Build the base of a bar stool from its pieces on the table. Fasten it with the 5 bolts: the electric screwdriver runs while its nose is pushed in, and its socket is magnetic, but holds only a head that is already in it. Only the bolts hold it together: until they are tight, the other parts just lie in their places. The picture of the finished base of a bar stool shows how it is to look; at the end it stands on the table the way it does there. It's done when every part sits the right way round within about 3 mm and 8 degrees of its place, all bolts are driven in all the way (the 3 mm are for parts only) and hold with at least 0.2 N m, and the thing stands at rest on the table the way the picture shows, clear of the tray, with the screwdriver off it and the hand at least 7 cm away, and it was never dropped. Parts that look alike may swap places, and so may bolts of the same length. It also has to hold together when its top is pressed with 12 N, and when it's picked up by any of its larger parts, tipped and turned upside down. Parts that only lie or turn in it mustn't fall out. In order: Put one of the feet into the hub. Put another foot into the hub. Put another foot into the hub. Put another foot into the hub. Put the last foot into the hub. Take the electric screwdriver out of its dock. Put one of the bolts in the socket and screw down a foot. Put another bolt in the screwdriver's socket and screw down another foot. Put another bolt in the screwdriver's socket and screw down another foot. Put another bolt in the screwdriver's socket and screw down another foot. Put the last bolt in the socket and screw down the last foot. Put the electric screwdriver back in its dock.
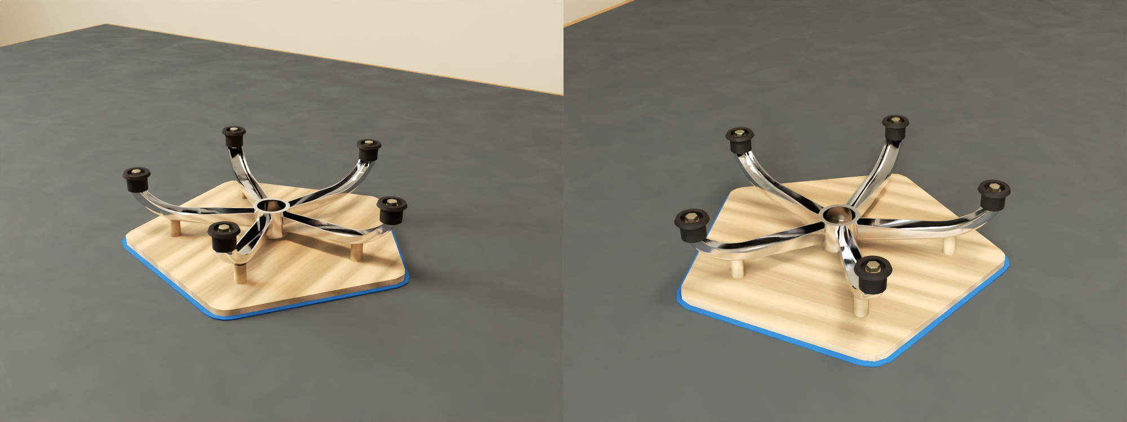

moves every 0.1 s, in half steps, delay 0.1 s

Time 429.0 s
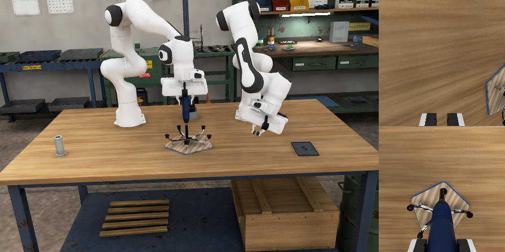C521 R488621636500600500400500499031e418526723 L568660633459591500410459514011e557533715

L555514511483546486500
L555516511483548486500
L552516508483548486500
L553514506486546485500
L553512506488546487500
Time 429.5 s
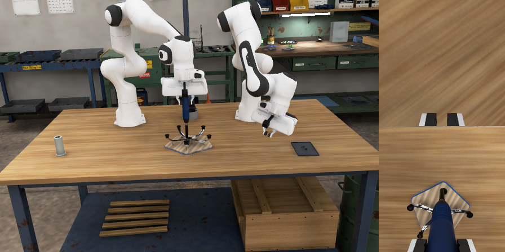C521 R488621636500600500400500499031e418526723 L582663636471596500422476558011e558534713

L556510509488548487500
L557510510491548486500e504506490
L560510510491546486500
L562512509493546486500
L563512510493546486500
